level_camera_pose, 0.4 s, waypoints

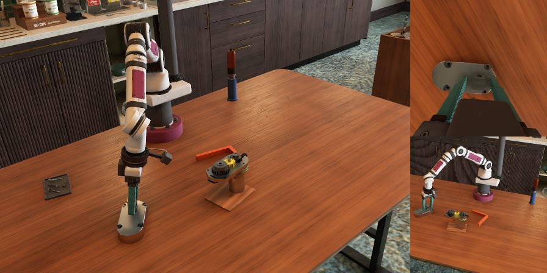R -235 688 877, -17 98 0, -2 0 100, 50. Camera 737, -3 49 87, 100 5 0
R441672469483598500498500600050

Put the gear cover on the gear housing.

R441672469483599500498499600010
